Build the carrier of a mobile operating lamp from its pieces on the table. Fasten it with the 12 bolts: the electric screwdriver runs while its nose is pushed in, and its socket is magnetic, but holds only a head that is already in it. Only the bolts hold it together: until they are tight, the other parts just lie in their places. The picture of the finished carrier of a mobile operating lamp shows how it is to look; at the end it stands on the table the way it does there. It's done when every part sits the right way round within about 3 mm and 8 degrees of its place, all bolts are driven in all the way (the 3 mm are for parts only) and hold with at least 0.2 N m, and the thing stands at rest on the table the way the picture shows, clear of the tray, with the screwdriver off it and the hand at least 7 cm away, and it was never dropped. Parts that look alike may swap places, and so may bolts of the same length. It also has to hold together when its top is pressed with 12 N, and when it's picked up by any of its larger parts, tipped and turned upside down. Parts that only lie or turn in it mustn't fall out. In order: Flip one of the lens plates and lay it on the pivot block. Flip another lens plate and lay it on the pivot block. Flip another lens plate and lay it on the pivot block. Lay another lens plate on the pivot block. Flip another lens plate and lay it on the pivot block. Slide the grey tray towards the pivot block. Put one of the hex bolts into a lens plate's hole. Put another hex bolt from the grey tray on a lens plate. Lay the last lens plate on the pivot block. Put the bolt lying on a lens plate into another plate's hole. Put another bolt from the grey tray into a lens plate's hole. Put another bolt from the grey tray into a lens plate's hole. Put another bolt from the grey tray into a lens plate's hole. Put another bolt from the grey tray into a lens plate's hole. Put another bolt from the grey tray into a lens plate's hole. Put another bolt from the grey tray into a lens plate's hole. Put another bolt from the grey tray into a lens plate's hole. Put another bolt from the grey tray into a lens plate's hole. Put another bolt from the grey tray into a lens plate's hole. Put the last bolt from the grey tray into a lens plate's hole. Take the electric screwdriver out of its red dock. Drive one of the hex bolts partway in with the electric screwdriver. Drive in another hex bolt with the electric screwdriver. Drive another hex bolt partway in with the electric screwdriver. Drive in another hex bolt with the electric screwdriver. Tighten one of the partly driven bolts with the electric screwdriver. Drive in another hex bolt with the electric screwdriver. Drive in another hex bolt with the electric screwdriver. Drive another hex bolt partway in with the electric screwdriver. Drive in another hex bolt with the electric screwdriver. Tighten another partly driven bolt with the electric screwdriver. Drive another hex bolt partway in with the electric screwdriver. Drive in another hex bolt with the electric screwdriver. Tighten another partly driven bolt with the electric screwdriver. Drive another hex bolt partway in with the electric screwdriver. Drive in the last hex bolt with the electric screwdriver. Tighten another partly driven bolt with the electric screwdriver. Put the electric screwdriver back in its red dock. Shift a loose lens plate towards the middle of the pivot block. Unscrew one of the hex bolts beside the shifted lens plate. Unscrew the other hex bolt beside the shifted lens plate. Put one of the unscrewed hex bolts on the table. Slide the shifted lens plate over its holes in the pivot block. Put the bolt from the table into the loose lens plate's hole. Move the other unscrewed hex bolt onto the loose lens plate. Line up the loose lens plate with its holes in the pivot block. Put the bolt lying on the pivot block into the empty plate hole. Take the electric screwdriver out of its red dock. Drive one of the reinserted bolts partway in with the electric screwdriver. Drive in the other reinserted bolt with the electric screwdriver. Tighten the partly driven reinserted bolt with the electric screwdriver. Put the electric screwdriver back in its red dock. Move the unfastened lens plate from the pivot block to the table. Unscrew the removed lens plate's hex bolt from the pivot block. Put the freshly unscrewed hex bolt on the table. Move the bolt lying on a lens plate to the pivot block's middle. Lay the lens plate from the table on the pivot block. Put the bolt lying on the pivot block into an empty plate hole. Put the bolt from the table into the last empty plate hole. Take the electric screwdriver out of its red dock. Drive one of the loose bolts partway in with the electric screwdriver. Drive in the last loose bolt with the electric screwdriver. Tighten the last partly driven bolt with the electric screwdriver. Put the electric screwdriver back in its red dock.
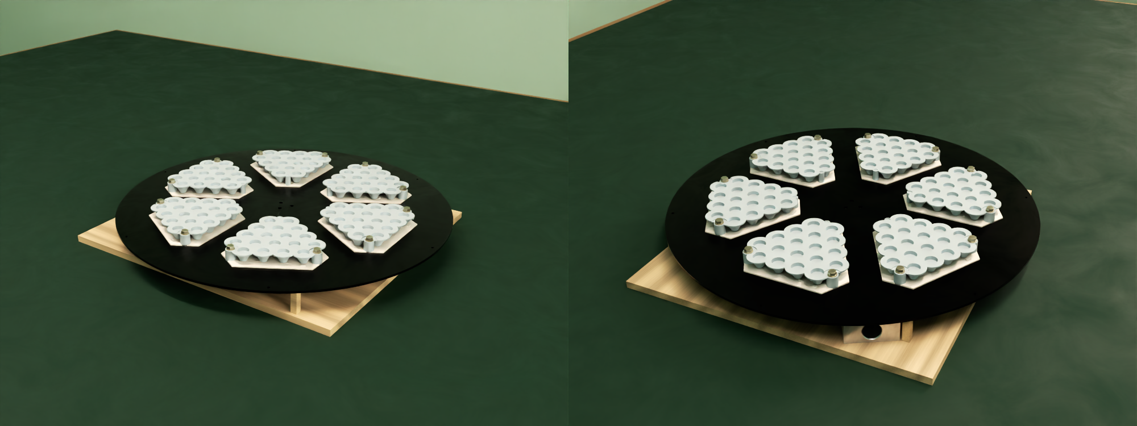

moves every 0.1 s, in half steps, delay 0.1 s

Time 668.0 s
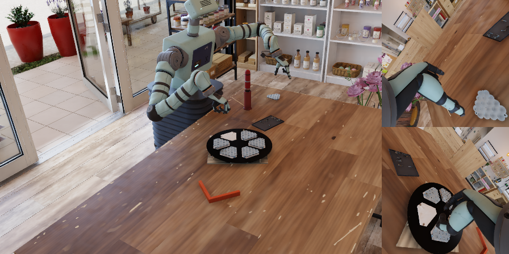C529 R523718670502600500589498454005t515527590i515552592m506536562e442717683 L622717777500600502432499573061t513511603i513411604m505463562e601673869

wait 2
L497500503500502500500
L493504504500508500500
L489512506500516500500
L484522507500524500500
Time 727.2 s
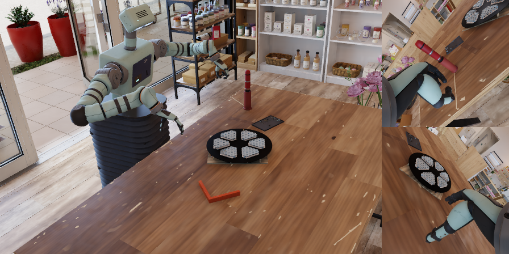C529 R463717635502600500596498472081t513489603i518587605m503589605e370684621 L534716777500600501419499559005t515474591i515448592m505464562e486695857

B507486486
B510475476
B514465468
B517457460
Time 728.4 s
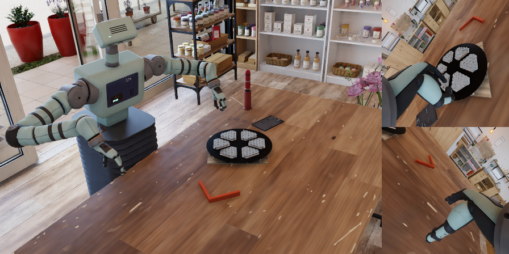C529 R401717560502600499579498439081t513489603i518587605m503589605e305683579 L519716666500600502446499584005t515474591i515448592m505464562e502695753

B516458461
B513466469
B510475477
B506486486
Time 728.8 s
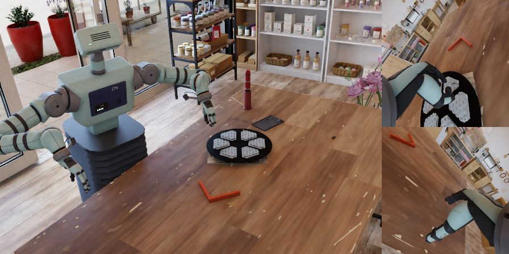C529 R377717542502600499572498431081t513489603i518587605m503589605e286683572 L506716634500600502456499590005t515474591i515448592m505464562e500695726

hold
hold
hold
hold
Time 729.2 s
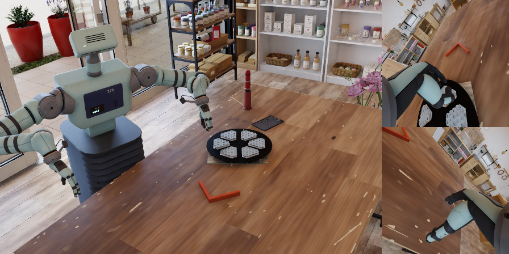C529 R374717541502600499571498430081t513489603i518587605m503589605e284683572 L505717631500600501457499590005t515474591i515448592m505464562e499695724

hold
hold
hold
hold
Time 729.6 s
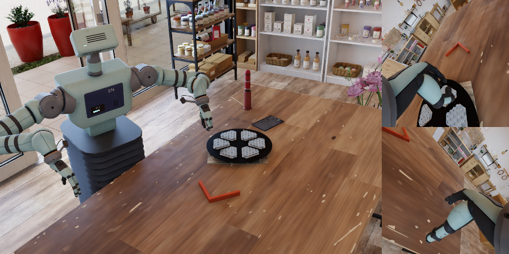C529 R374717540502600499571498430081t513489603i518587605m503589605e284683572 L505716630500600501457499590005t515474591i515448592m505464562e500695724

hold
hold
hold
L500498500
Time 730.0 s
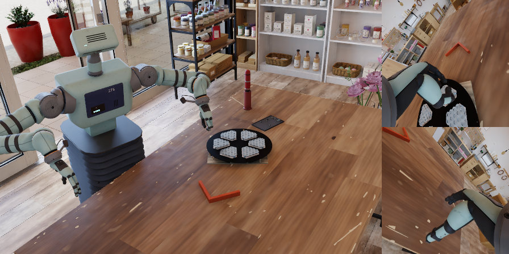C529 R374717540502600499571498430081t513489603i518587605m503589605e285683572 L505716631500600501457499590005t515474591i515448592m505464562e500695724

L507502501500504503500
L517510500497510506500
L531522495496516510500
L544532491497522514500
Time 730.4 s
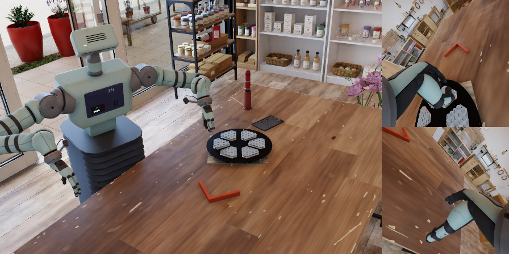C529 R374717540502600499571498430081t513489603i518587605m503589605e284683572 L509720630495600500464498593005t515474591i515448592m505464562e498699724

L550538491497526517500
L552542491498528518500
L552542491498528518500e502530453
L548538492498524516500
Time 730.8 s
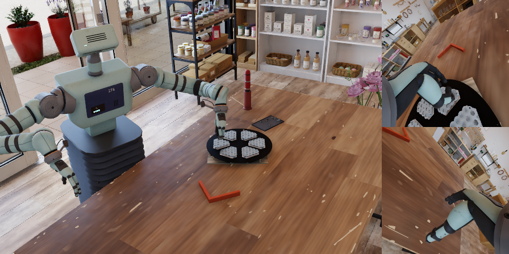C529 R374717540502600499571498430081t513489603i518587605m503589605e285683572 L520729627480598501485496599005t515474591i515448592m505464562e498705717

L535526493500518511500
L520512497500512506500
L508502500
L501498501500502500500
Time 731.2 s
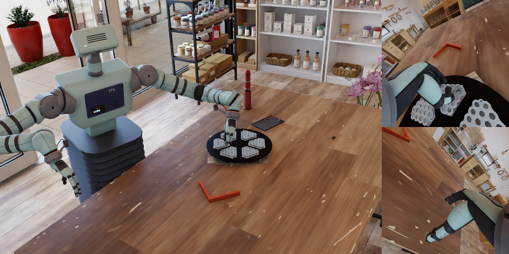C529 R374717540502600499571498430081t513489603i518587605m503589605e284683572 L525734626475597503495495600005t515474591i515448592m505464562e499706711

hold
hold
hold
hold
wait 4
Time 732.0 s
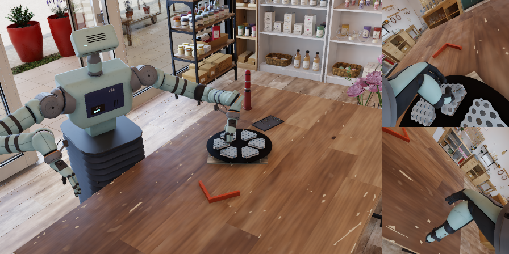C529 R374717540502600499571498430081t513489603i518587605m503589605e284683572 L525734626474597504496495600005t515474591i515448592m505464562e499706710

hold
L499500501
L497508503
L497518503499500499500
L499520501
L500518503
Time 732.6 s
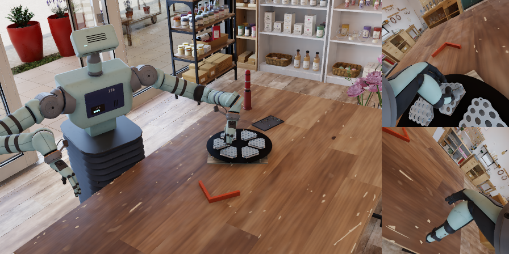C529 R374717540502600499571498430081t513489603i518587605m503589605e284683572 L525737626475597503496496600005t515474591i515448592m505464562e498709710

L499510501
hold
hold
hold
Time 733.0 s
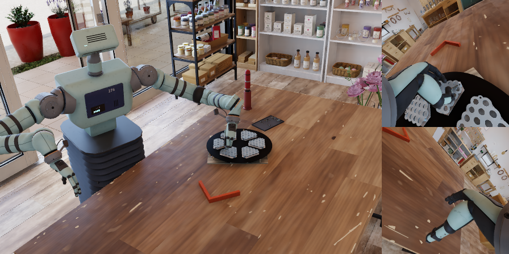C529 R374717540502600499571498430081t513489603i518587605m503589605e284683572 L525739626475597503496496600005t515474591i515448592m505464562e497709710

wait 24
L497500503
L494504503
L491504503
L491506503500502500500
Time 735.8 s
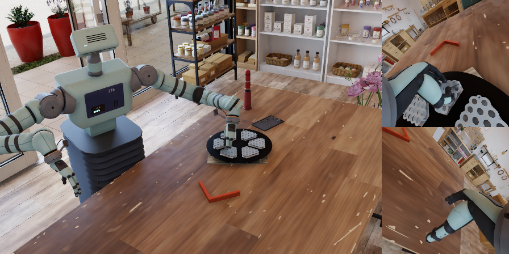C529 R374717540502600499571498430081t513489603i518587605m503589605e284683572 L524740626475597503496495600005t515474591i515448592m505464562e497710711

L493506501
L494506500500502500500
L494508500
L496508501500502500500
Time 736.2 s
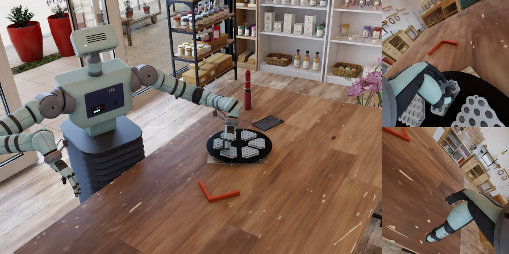C529 R374717540502600499571498430081t513489603i518587605m503589605e284683572 L523743626475597504497495600005t515474591i515448592m505464562e496711711

L499508501
L499508501
L499506501
L499506501
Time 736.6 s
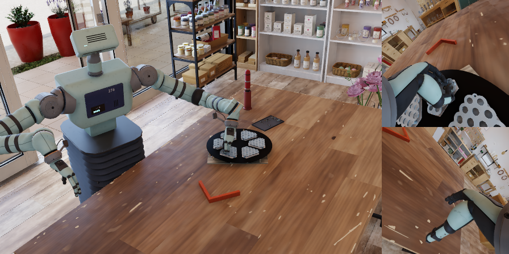C529 R374717540502600499571498430081t513489603i518587605m503589605e284683572 L523745626475597504498495600005t515474591i515448592m505464562e496712710

L500508503
L499496501
Lt499500500
hold
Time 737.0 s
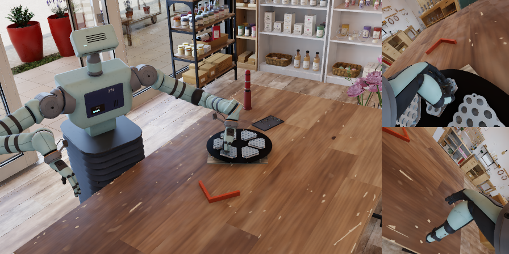C529 R374717540502600499571498430081t513489603i518587605m503589605e284683572 L523745626475597504498495600005t515474590i515448592m505464562e496712710

L500498503
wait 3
L499500501
L499502501t500498500i500502500
Li500502499
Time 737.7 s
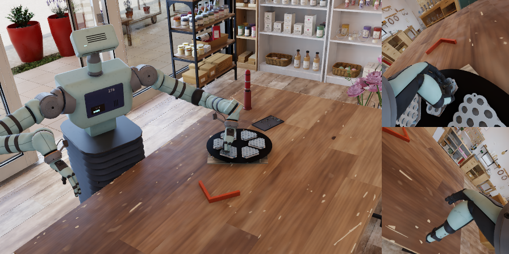C529 R374717540502600499571498430081t513489603i518587605m503589605e284683572 L523745626475597504498496600004t514473590i515449591m505464562e495712710

Lt501496499i501504499m500500498
L500502503t501494498i501505498m500500497
hold
Li500503499m500500497
Lt500497499i500502500m500500497
